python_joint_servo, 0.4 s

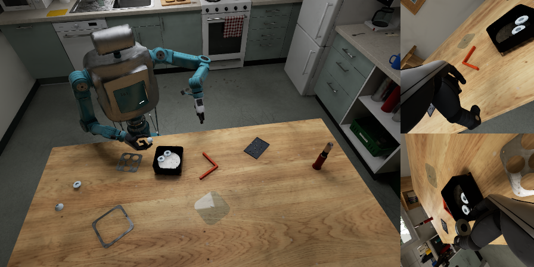R joints 5 13 -14 123 48 -55 123, 472 -46 903, 41 88 23, 43 3 -90, 24, tips 15 19 124, 15 72 125, 7 44 68. L joints 41 66 -34 125 54 -70 32, 479 290 897, 0 0 -100, -97 26 0, 38, tips 15 -11 114, 15 -83 115, 6 -44 74. Torso joints 253. Base. Camera 1358 -223 1902, -58 34 -75, 53 85 -3
right.servo_j([0.090, 0.225, -0.241, 2.154, 0.834, -0.956, 2.146])
right.gripper.move(0.024)
right.move_thumb(0.015, 0.019, 0.124)
right.move_index(0.015, 0.072, 0.125)
right.move_middle(0.007, 0.044, 0.068)
left.servo_j([0.723, 1.156, -0.593, 2.179, 0.942, -1.220, 0.567])
left.gripper.move(0.038)
left.move_thumb(0.015, -0.011, 0.114)
left.move_index(0.015, -0.083, 0.115)
left.move_middle(0.006, -0.044, 0.074)
torso.move(0.253)
base.move(0.000, 0.000, 0.000)

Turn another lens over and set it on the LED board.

right.servo_j([0.216, 0.202, -0.231, 2.178, 0.807, -1.077, 2.245])
right.gripper.move(0.009)
right.move_thumb(0.016, 0.024, 0.123)
right.move_index(0.016, 0.068, 0.125)
right.move_middle(0.007, 0.044, 0.069)
left.servo_j([0.723, 1.156, -0.593, 2.179, 0.943, -1.220, 0.567])
left.move_thumb(0.015, -0.010, 0.114)
